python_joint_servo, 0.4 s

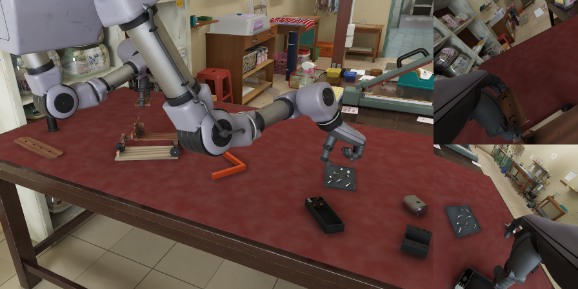R joints 17 12 75 -11 -62 38, 569 -421 914, 0 0 -100, 81 -59 0, 40, tips 16 9 117, 24 83 118, 5 44 74, -11 40 66, -27 38 59. L joints 5 -3 99 -29 -78 42, 482 325 955, -2 1 -100, -72 -70 1, 77, tips 15 -1 125, 25 -93 126, 5 -93 125, -12 -43 56, -28 -40 51. Torso joints 593. Base. Camera -318 -758 1391, 67 60 -43, 66 -75 -1
right.servo_j([0.305, 0.201, 1.304, -0.187, -1.079, 0.662])
right.gripper.move(0.040)
right.move_thumb(0.016, 0.009, 0.117)
right.move_index(0.024, 0.083, 0.118)
right.move_middle(0.005, 0.044, 0.074)
right.move_ring(-0.011, 0.040, 0.066)
right.move_little(-0.027, 0.038, 0.059)
left.servo_j([0.091, -0.058, 1.735, -0.509, -1.364, 0.742])
left.gripper.move(0.077)
left.move_thumb(0.015, -0.001, 0.125)
left.move_index(0.025, -0.093, 0.126)
left.move_middle(0.005, -0.093, 0.125)
left.move_ring(-0.012, -0.043, 0.056)
left.move_little(-0.028, -0.040, 0.051)
torso.move(0.593)
base.move(0.000, 0.000, 0.000)

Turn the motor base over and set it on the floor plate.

right.servo_j([0.303, 0.202, 1.306, -0.187, -1.079, 0.662])
right.gripper.move(0.039)
right.move_ring(-0.012, 0.040, 0.065)
left.servo_j([0.025, -0.046, 1.820, -0.495, -1.381, 0.731])
left.gripper.move(0.062)
left.move_thumb(0.017, -0.027, 0.124)
left.move_index(0.025, -0.079, 0.127)
left.move_middle(0.004, -0.081, 0.125)
left.move_little(-0.027, -0.040, 0.051)
